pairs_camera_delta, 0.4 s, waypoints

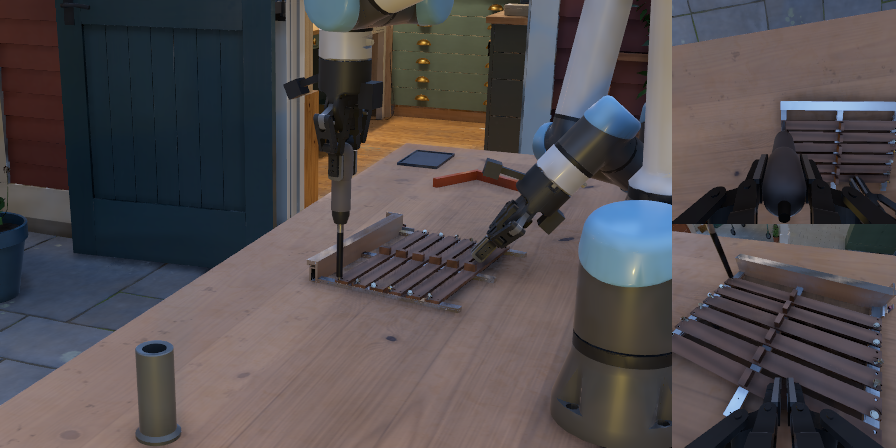R 239 36 1504, -65 70 28, 11 -28 95, 6. L 10 -92 1380, -2 96 28, 49 -24 84, 34. Camera 513, 1 -96 -29

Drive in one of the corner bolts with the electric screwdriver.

R: position x=+0 y=+6 z=+2 rotation rx=-0.2 ry=+0.1 rz=-0.5 grip=+2 | L: position x=-3 y=-1 z=+0 rotation rx=+0.2 ry=+0.2 rz=-0.4 grip=-10
